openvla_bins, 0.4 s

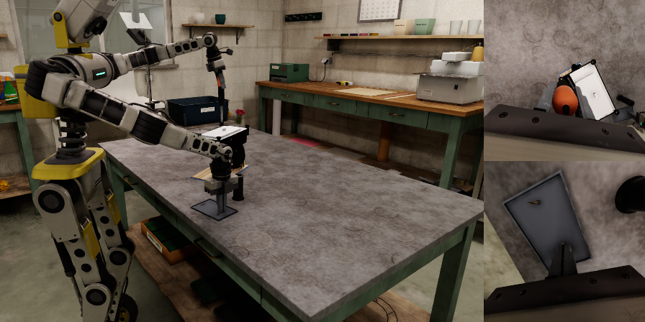R -71 169 1248, -1 95 32, 80 -19 57, 2. L -92 -354 1655, 24 89 39, 33 31 -89, 34. Base. Camera 1336, 0 -95 -32

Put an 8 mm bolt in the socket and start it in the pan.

128 125 127 128 128 128 0 128 128 128 128 128 128 56 128 128 128
